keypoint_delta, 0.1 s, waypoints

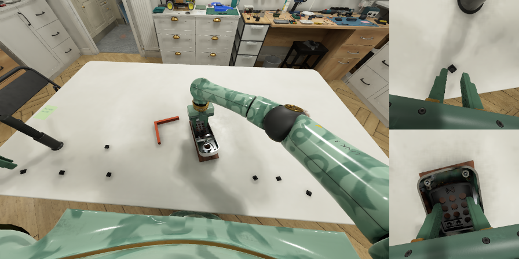R 27 520 386, 1 100 -6, 97 1 22, 43. L -714 486 174, 0 100 0, 87 0 -49, 24. Base. Camera 1314, 0 82 57, 100 0 0

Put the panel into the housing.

R500502499494500501505501504 L500499500500500500500500500 B500500500
